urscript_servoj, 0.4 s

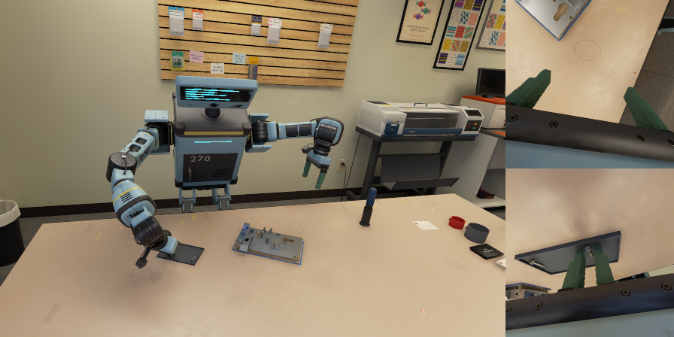R joints 114 25 -106 52 126 -93 51, 555 -210 20, -50 28 -82, -50 -87 0, 15. L joints 151 73 -108 108 -70 93 126, 450 377 232, 1 -17 -99, -100 -1 0, 110. Torso joints 358. Base. Camera 1464 -206 731, -88 28 -38, 27 96 7
servoj([1.9889, 0.4442, -1.8570, 0.9000, 2.1951, -1.6149, 0.8979]) # right
rq_move(221) # right
servoj([2.6415, 1.2736, -1.8811, 1.8925, -1.2183, 1.6163, 2.2053]) # left
rq_move(0) # left
set_torso([0.358])
set_base([0.000, 0.000, 0.0000])

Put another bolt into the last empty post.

servoj([1.9862, 0.4468, -1.8556, 0.9028, 2.1923, -1.6127, 0.8982]) # right
set_base([0.000, 0.000, -0.0002])
